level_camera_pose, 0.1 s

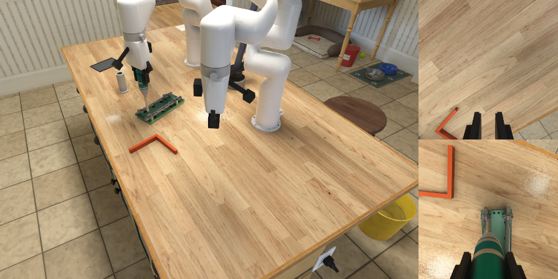R -258 548 1003, 1 100 0, -76 1 64, 37. L 15 502 670, -1 100 0, -9 0 -100, 15. Camera 771, 0 66 76, 100 0 0
R435637501501600500424501564037 L504625417499600500491500400015

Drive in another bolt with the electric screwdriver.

R438637500501600500424501564000
